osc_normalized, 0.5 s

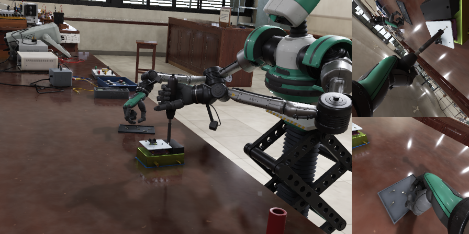R 579 -295 20, -12 31 -94, 97 26 -4, 1, tips 17 35 107, 18 59 108, 7 43 74, -10 40 66, -21 39 59. L 654 99 212, 99 -8 -11, 10 97 22, 0, tips 35 -63 103, 20 -36 70, 6 -35 70, -9 -30 67, -21 -28 66. Base. Camera 1105 1400 540, -37 -89 -26, -93 36 8

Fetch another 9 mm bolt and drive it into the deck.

[0.000, 0.000, 0.000, 0.000, 0.000, 0.000, 0.96, 0.000, 0.000, 0.000, 0.000, 0.000, 0.000, 0.000, 0.000, 0.000, 0.000, 0.000, 0.000, 0.000, 0.000, 0.000, 0.007, -0.019, -0.026, 0.000, 0.000, 0.000, 1.00, 0.000, 0.000, 0.000, 0.008, 0.000, 0.000, 0.000, 0.000, 0.000, 0.000, 0.000, 0.000, 0.000, 0.000, 0.000, 0.000, 0.000, 0.000]
